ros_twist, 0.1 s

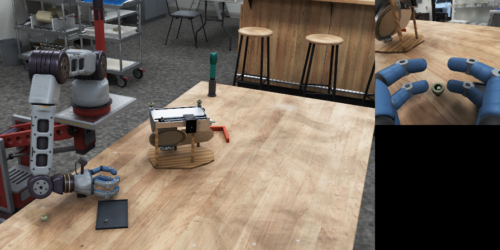R 658 -378 43, 70 70 -12, 71 -71 0, 27, tips 18 -21 130, 18 22 131, -18 21 130, -18 -22 131. Base. Camera 1390 -1491 825, -36 84 -40, 91 41 2

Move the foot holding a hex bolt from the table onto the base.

twist: {linear: {x: 0.011, y: 0.012, z: -0.015}, angular: {x: -0.34, y: 0.35, z: 0.00}}
gripper: {position: 0.026}
thumb: {thumb_x: 0.000, thumb_y: 0.000, thumb_z: 0.000}
index: {index_x: 0.000, index_y: 0.000, index_z: 0.000}
middle: {middle_x: 0.000, middle_y: 0.000, middle_z: 0.000}
ring: {ring_x: 0.000, ring_y: 0.000, ring_z: 0.000}
cmd_vel: {linear: {x: 0.000, y: 0.000}, angular: {z: 0.00}}
